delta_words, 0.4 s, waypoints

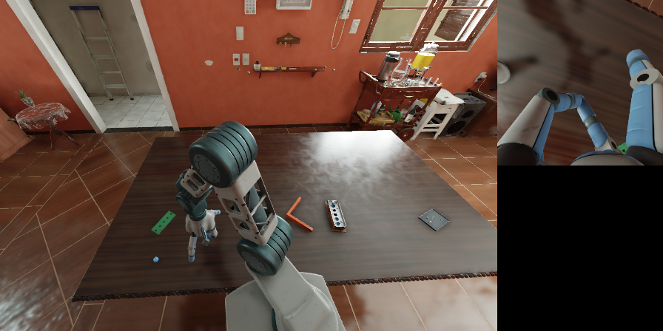R -176 726 344, -1 100 1, -93 -1 37, 0, tips 0 -10 156, 98 0 156, 0 8 156, -109 0 150. Base. Head -11 44. Camera 807, 0 70 72, 100 0 0

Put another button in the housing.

R right 73 away 129 cw 8 open 1t500505498i500500500m500494496r500500500 B500500500
